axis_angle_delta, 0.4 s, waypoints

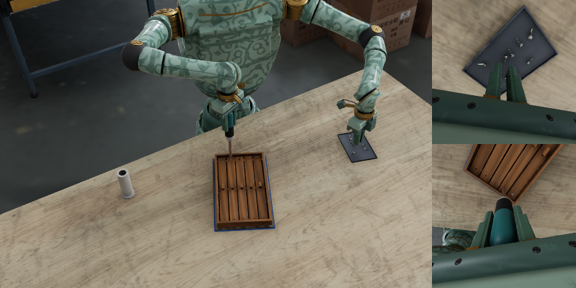R 483 -118 191, 0 1 -100, 58 -82 0, 31. L 539 342 41, -1 -2 -100, -50 86 -1, 10. Base. Camera 1769 -415 1374, -71 14 -69, 24 97 -5

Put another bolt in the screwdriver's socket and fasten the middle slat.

right position: 0.0 0.1 -0.9; gripper: 0.0
left position: 0.0 0.0 -2.0; rotation: 0.02 -0.07 1.00 4.1; gripper: 1.0
